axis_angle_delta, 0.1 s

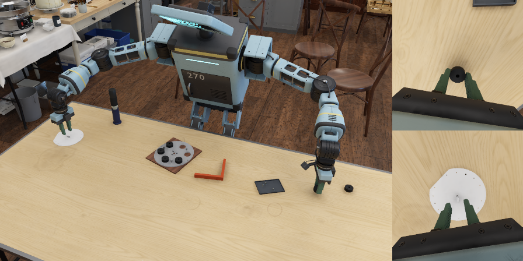R 493 -629 47, -1 0 -100, -98 18 1, 30. L 437 638 38, 0 1 -100, -96 -27 -1, 35. Base. Camera 1605 540 1090, -76 -30 -58, -37 93 0

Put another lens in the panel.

right position: 0.0 0.0 0.0
left position: -0.1 -2.8 2.4; rotation: -0.38 0.14 -0.92 1.9; gripper: 2.0
